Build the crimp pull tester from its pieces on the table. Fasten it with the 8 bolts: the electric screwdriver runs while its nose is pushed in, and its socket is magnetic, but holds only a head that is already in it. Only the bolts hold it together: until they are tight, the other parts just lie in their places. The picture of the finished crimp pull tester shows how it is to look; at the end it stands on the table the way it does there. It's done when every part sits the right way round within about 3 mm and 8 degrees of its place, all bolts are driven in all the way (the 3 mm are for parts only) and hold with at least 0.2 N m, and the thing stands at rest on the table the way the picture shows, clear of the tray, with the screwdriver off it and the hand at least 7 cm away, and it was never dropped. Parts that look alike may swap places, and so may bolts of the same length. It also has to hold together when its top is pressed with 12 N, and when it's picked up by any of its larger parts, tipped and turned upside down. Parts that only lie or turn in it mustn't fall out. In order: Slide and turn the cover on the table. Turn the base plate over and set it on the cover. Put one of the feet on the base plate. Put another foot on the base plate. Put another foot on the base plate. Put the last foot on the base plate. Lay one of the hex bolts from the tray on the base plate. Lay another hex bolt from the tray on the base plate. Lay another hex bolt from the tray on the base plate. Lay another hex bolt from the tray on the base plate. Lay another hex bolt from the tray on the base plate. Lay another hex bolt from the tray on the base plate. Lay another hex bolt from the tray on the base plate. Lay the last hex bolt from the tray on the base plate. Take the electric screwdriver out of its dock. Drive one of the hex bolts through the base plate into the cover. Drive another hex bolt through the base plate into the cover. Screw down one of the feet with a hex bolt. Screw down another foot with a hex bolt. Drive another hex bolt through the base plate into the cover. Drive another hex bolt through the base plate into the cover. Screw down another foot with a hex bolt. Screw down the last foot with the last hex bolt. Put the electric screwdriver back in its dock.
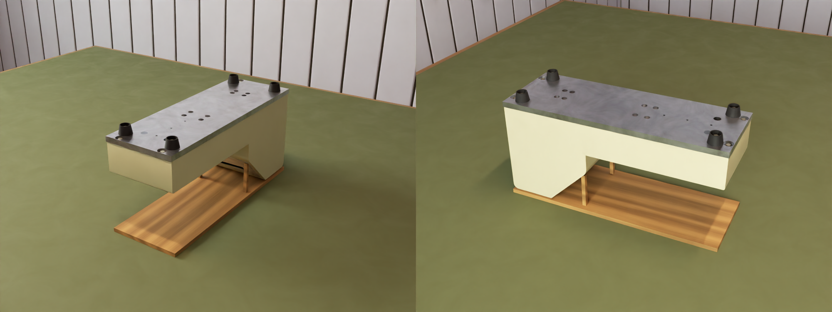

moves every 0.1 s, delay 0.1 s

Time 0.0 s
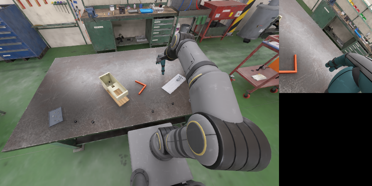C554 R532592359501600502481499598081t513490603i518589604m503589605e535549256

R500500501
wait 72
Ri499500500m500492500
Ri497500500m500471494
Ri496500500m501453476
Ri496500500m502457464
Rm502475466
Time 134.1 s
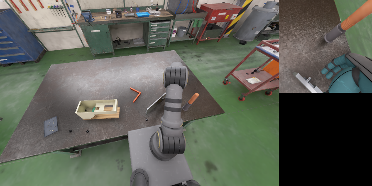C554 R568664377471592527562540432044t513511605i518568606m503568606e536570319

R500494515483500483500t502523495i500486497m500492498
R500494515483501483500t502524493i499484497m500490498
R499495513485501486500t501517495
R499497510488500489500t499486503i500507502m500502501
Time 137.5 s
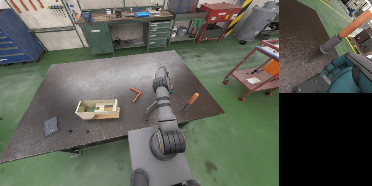C554 R569677384500600498568498427032t513517604i518562605m503562605e530598333

Rt500508499i500495499m500497499
Rt500508499i500495499m500497499
Rt500505499
Rt500504500i500497500
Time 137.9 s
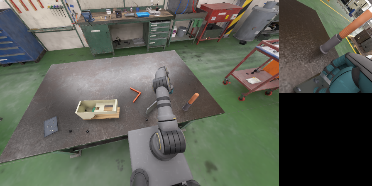C554 R569677384500600498568498427019t513525603i517556605m503558605e530598333

Rt500503500i500497500m500498500
Rm500498500
Rt500503499i500497499m500497500
Rt500503499i500497499m500497500
Rt500502500i500498500
Rt500502500
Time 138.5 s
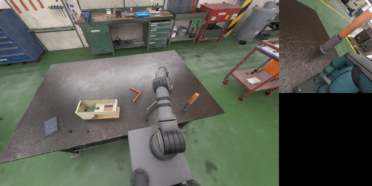C554 R569677384500600498568498427009t513530603i517551604m504553605e530598333

Rt500502500i500499500m500499500
Rt500503500i500498500m500498500
Rm500498500
Ri500498500m500498500
Rt500503499i500497499m500498500
Rt500504499m500498500
Ri500497499
hold
Rm500498500
Ri500496500
hold
Rt500505498i500496499m500498499
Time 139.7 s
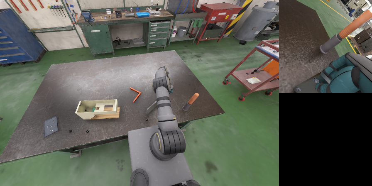C554 R569677384500600498568498427004t513532603i518549605m504549605e530598333

hold
Rt501506498m500498499
Rt501507498i499496498
Rt502514495i499491497m500496498
Rt503523490i499485494m500492497
Rt503524488i499484493m500492496
hold
Ri500483492m501492496
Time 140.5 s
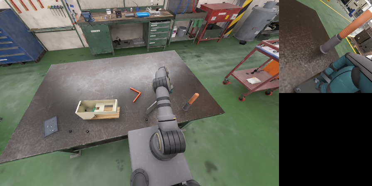C554 R569677384500600498568498427002t513534603i514548604m503548605e531598333

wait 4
R500495500t503523488
R501485502
R502472503501500499500
R504461503502500499500
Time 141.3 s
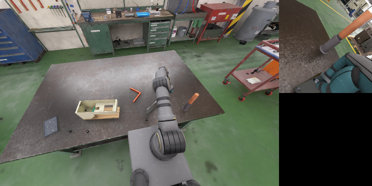C554 R569677384500600497568498427002t513534603i514547604m504548605e530598332

R504453502502500499500
R503451501502500499500
R501451500503500498500
R499453498503500498500
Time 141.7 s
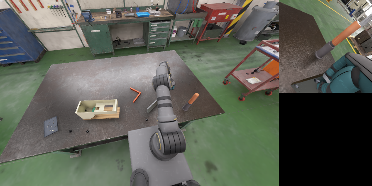C554 R570664385501600499568499427002t512534603i514547604m504548605e530591330

R496454496503500498500i503483492
R494455494503500498500t503523489
R492456492503500498500
R490457490503501498500
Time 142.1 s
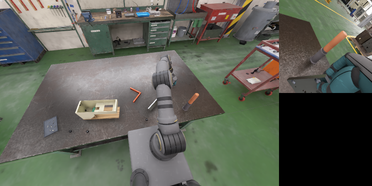C554 R568649384503600503568500427002t512534603i515547604m504548605e528582326

R488458488503501498500
R486459485503501498500
R482462481502500498500
R478467477502500498500t505523488
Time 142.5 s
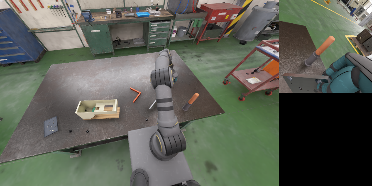C554 R565636380505600507568501426002t511534603i515547604m504549605e524573320

R474473475502500499500
R472478473502500499500e495473468
R472482472502500499500
R473485473
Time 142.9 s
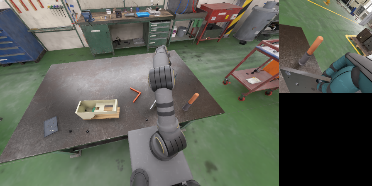C554 R557627373507599510568502427002t511534603i515547604m504549605e521563310

R475489475501500499500
R478492479
R481494482
R482495483500501500500
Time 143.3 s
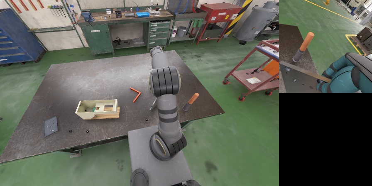C554 R548624365509599512568503427002t511534603i515547604m504549605e521557300

R483496484
R483496484501500500500
R483496484
R483495484t505523488
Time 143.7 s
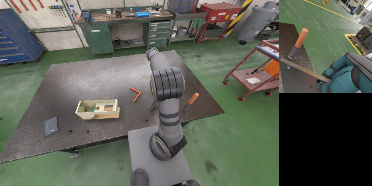C554 R542623359509599512568503427002t511533603i515547604m504549605e521554294

R485491486500500500500
R489485489
R493480493
R497478497
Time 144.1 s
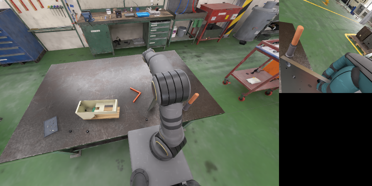C554 R537622355509599513568503427002t512533603i515547604m504548605e522552291

R499480499t505524488
R500486500
hold
hold
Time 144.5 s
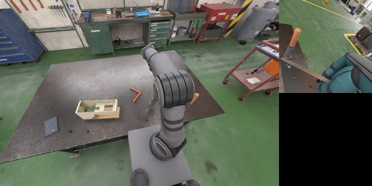C554 R536616354509599513568503427002t512533603i515547604m504548605e523552289

R501497500
Rm500493497
hold
hold
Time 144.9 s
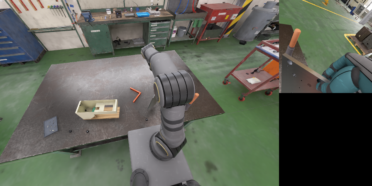C554 R536616354509599513568503427002t513533604i515547604m504548605e523552289

hold
R500496500
R496490502501495500500
R492481504501489500500t503524487
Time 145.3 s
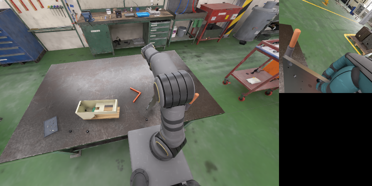C554 R536615354509599512568503427002t513533604i515547604m503548605e523552289

R487473506502483499500
R485468507502481499500
R484466508502479499500
R484466508501479500500
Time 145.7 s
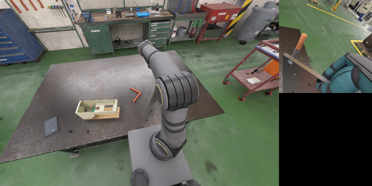C554 R533609356508598515578503438002t513533603i515547604m503548605e524551286

R484466508501479500500
R484467508502479500500
R485467509502479499500
R485467509502479499500
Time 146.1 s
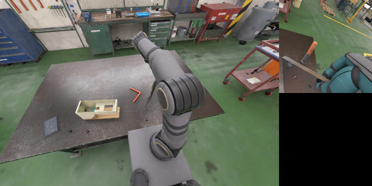C554 R528599359504598518591504458001t513533603i515547604m503548605e525550283

R486468509502479499500
R486469508502480500500
R487471508502481500500
R488472507501482500500
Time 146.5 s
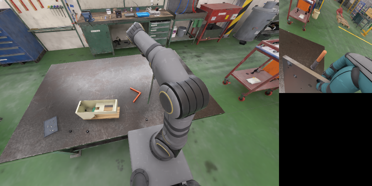C554 R523589362501598521598503481002t513533603i515547604m503548605e526549281

R489473507501483500500
R491476506501485500500
R494483504501490500500
hold
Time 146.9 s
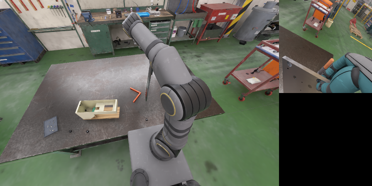C554 R518580364496597522600504502001t513533603i515547604m503548605e526549280

hold
hold
R501497500
hold
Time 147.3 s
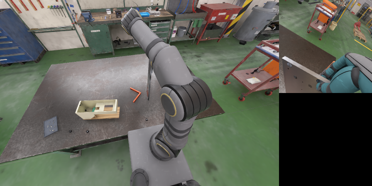C554 R518579364496597522600503505002t512533603i515547604m503548605e526549280

B500501500
B500506500
Rt503524488 B500514500
Rm500494497 B500523500
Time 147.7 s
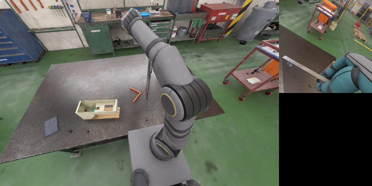C554 R518579364496597522600504505002t513533603i515547604m503548605e526549280

B500531500
B499539500
B499547500
B499553501
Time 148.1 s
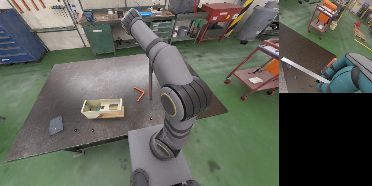C554 R510575364495597522600503505002t512533603i515547604m503548605e516544279

B499559501
B499564500
B499569500
B499572500
